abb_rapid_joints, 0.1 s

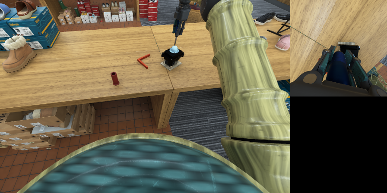R joints 113 -3 -3 37 5 -76 62, 1039 -184 226, 0 2 -100, -88 -47 -1, 31. Torso joints 578. Base. Camera 124 4 656, 59 3 -81, 6 -100 0
MoveAbsJ [113.0,-2.8,-2.8,36.6,5.3,-76.2,62.4], vmax, fine, tool0;
g_MoveTo 31.3;
Set_torso [577.5];
Set_base [0.0,0.0,0.0];

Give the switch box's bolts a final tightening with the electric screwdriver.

MoveAbsJ [113.0,-2.9,-2.8,37.0,5.3,-75.8,62.4], vmax, fine, tool0;
g_MoveTo 0.0;
Set_base [-0.2,0.0,0.0];
